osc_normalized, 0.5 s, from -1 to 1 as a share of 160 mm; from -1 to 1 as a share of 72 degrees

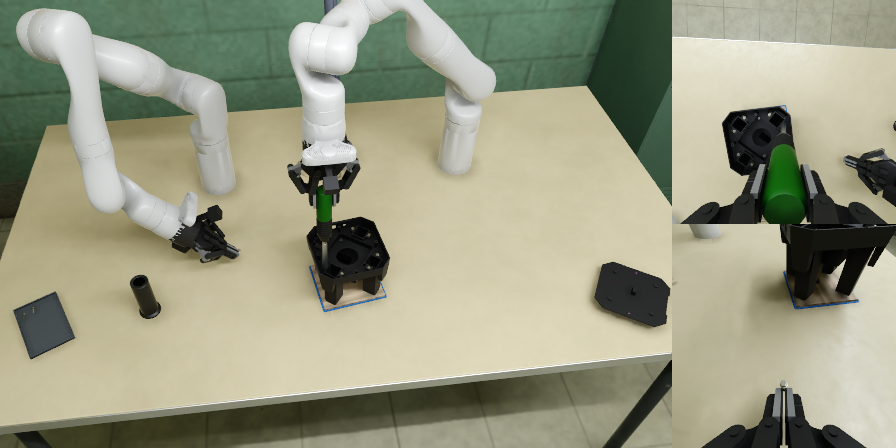R 359 -294 59, 0 71 -71, 100 0 0, 2. L 478 -76 328, 1 -2 -100, 4 -100 2, 31. Camera 1292 -143 1121, -68 7 -73, 12 99 -1

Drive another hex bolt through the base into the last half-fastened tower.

[0.000, 0.000, 0.000, 0.000, 0.000, 0.000, 1.00, -0.001, -0.001, 0.032, 0.000, 0.000, 0.006, 0.51]
